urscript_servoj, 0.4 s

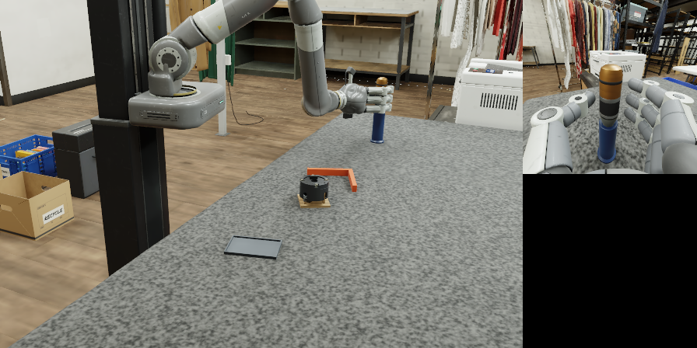R joints -13 51 17 120 -2 -86 109, 615 423 927, 63 78 -4, 78 -63 0, 53, tips 0 -38 175, 30 39 178, 0 39 178, -30 39 178. Torso joints 706. Base. Camera 740 -1438 1339, -26 90 -36, 96 28 0
servoj([-0.2307, 0.8858, 0.2910, 2.0894, -0.0366, -1.4975, 1.8938])
rq_move(166)
set_thumb([0.000, -0.038, 0.175])
set_index([0.030, 0.039, 0.178])
set_middle([0.000, 0.039, 0.178])
set_ring([-0.030, 0.039, 0.178])
set_torso([0.706])
set_base([0.000, 0.000, 0.0000])

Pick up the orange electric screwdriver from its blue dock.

servoj([-0.2360, 0.8886, 0.2914, 2.0777, -0.0353, -1.4862, 1.8900])
rq_move(154)
set_thumb([0.000, -0.044, 0.176])
set_index([0.030, 0.041, 0.178])
set_middle([0.000, 0.041, 0.178])
set_ring([-0.030, 0.040, 0.178])
set_base([0.000, 0.000, -0.0004])
